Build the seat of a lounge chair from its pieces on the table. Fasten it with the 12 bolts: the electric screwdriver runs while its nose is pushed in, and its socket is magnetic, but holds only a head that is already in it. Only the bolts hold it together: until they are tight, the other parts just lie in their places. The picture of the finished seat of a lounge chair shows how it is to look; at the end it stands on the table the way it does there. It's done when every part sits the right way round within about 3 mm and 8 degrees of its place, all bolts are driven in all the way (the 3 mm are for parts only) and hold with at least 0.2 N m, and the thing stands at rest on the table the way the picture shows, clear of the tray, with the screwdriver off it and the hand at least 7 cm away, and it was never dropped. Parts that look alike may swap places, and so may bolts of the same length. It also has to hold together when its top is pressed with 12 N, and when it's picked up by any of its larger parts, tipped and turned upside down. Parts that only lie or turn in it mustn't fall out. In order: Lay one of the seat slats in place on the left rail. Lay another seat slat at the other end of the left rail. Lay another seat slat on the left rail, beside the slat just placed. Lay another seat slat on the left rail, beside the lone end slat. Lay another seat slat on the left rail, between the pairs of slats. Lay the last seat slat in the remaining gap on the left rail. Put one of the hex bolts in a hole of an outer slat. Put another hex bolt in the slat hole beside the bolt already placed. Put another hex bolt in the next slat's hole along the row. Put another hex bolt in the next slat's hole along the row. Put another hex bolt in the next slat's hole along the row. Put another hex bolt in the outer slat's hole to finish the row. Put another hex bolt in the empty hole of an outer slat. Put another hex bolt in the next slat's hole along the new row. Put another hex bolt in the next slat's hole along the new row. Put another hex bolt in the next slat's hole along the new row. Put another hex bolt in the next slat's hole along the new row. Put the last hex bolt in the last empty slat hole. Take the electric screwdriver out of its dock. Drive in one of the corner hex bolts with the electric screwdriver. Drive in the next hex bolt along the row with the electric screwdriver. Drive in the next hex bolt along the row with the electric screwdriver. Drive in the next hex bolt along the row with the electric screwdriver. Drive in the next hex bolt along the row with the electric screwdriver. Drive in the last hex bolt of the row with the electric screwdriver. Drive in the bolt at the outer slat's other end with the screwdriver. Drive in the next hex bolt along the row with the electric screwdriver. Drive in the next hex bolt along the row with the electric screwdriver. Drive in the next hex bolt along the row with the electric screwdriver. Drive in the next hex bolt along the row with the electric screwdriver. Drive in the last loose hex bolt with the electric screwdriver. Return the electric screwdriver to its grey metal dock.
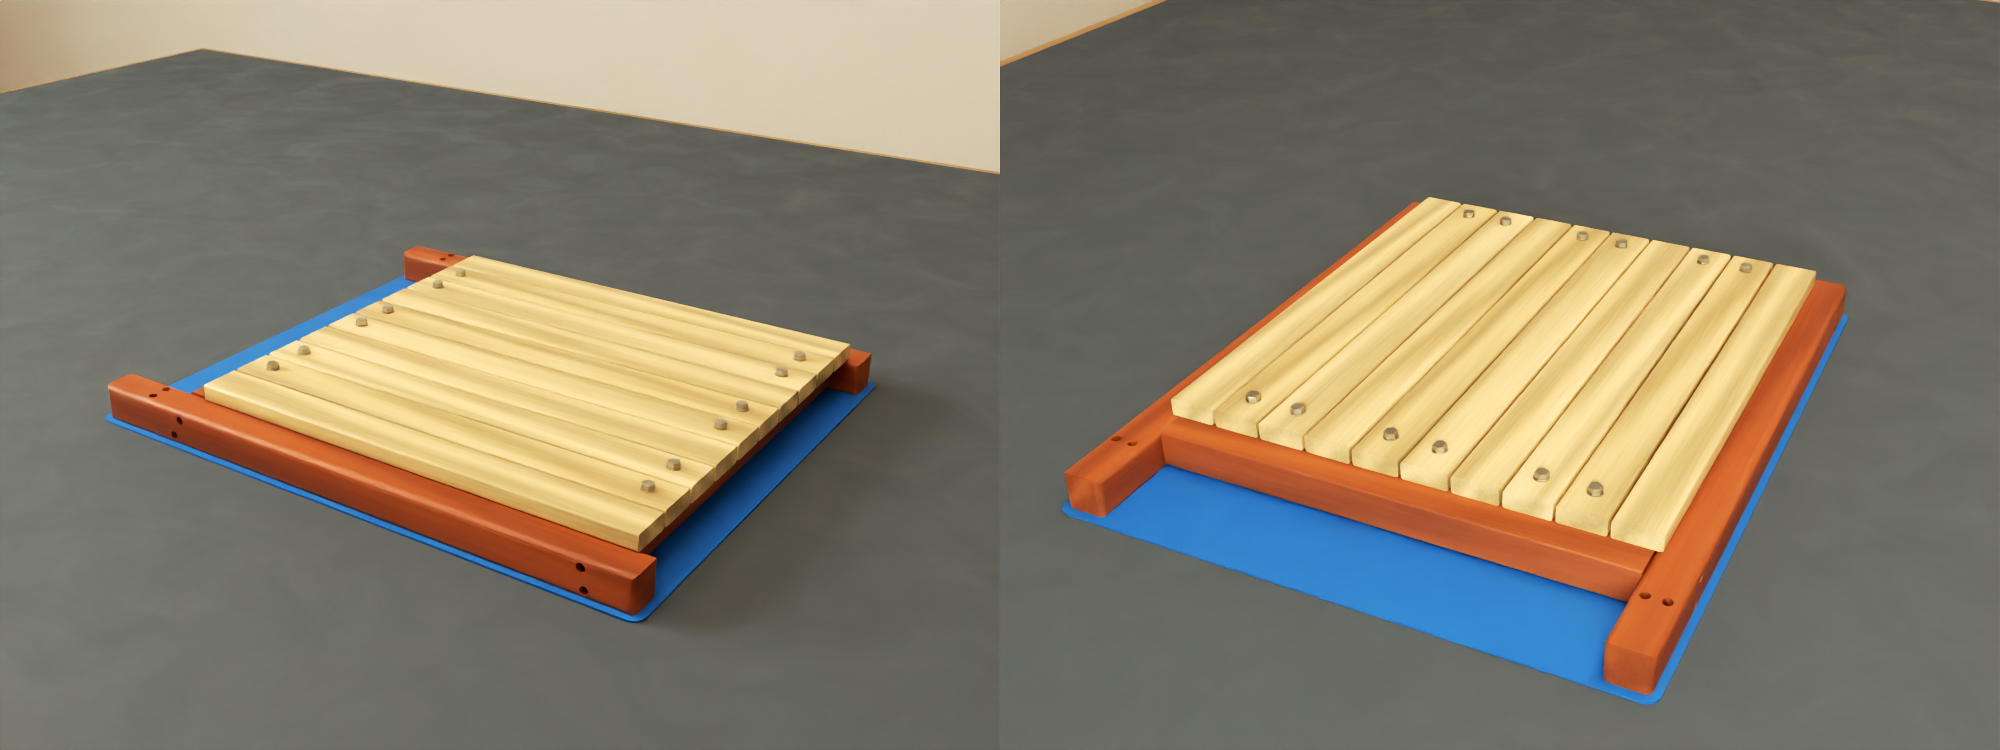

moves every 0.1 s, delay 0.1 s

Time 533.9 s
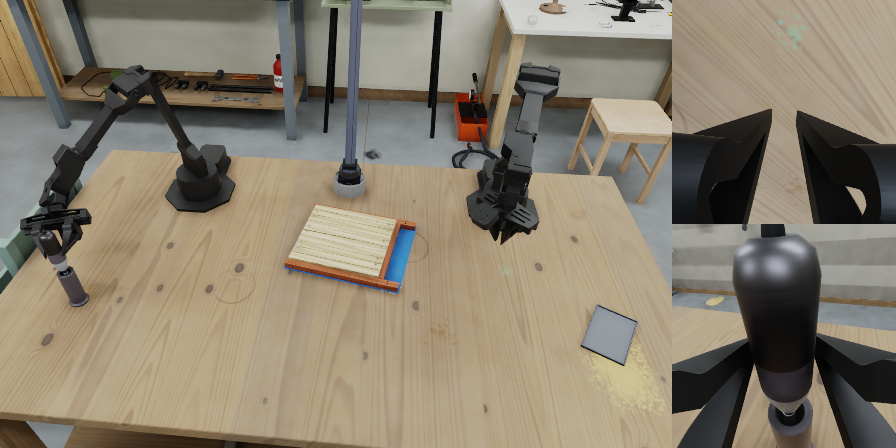C541 R338705457531528409405500468036 L596714479503600496556495417016

R503422499495500505500
R509423501
R521431504494498504500
R533441507
R546452508492495503500
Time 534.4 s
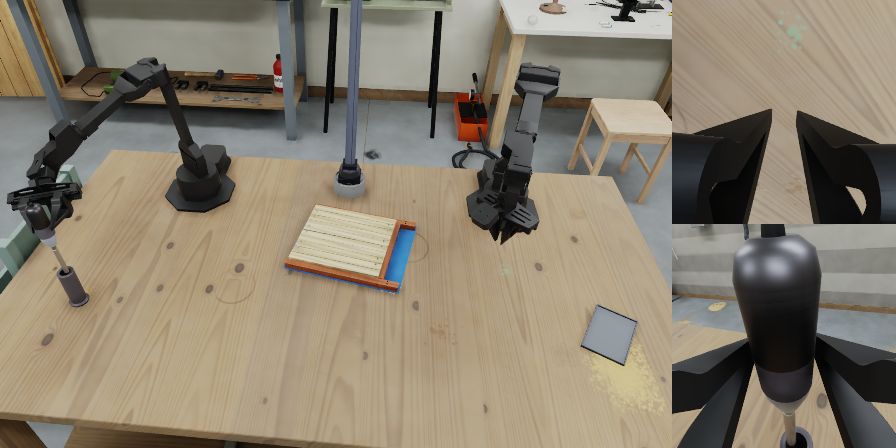C541 R340685458531528409405499468036 L596714479503600496556495417016

R556460510491493503500
R563466510490492502500
R565467510489492502500
R566468511488492501500
R566469512488492501500
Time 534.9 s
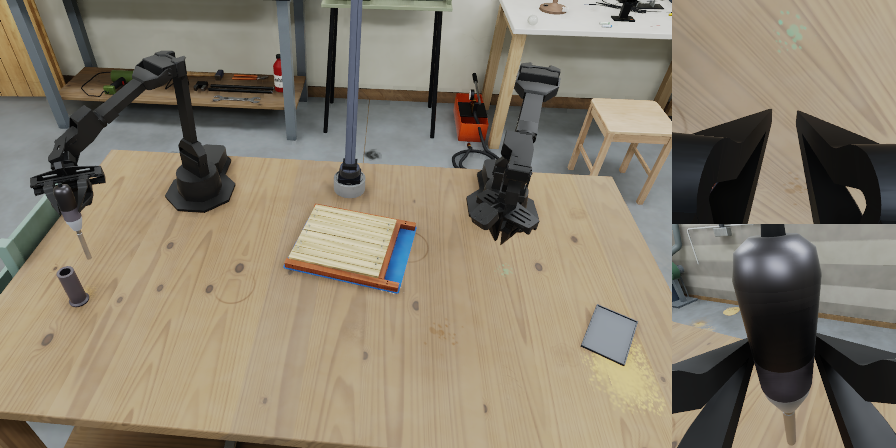C541 R361677461538522410409495460036 L596714479503600496556495417016

R566471513488491500500
R565473514488491500500
R565475515488491499500
R565476517489491499500
R565477519489491498500
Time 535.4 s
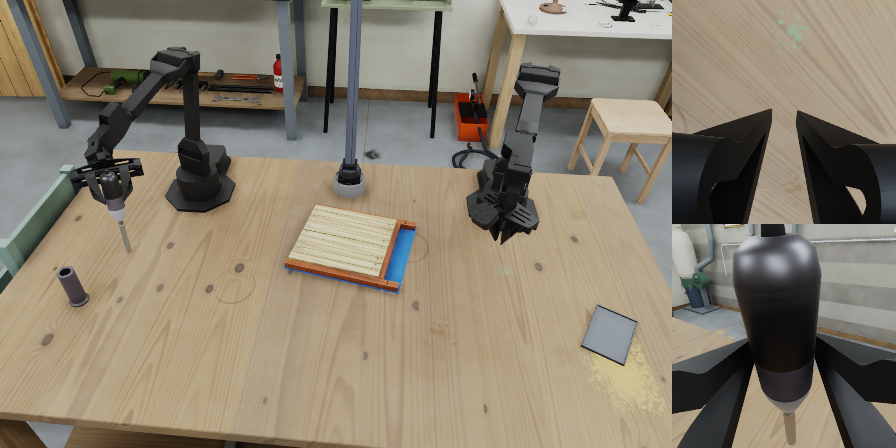C541 R383672465548514413414490450036 L596714479503600496556495417016

R565478520489491498500
R563480522490491498500
R561483524491491497500
R560486526492491497500
R559489528492491496500
